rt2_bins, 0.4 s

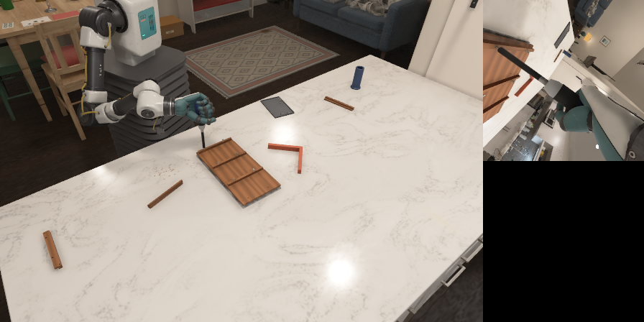R 556 -212 191, 99 0 -10, -1 100 -8, 0, tips 35 61 104, 20 35 71, 5 35 71, -9 31 66, -23 35 55. Base. Camera 1131 -943 832, -40 62 -67, 85 53 -1

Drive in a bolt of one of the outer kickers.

0 129 128 126 128 128 128 255 128 128 128 128 128 128 128 128 128 128 128 128 128 128 128 128 128 128
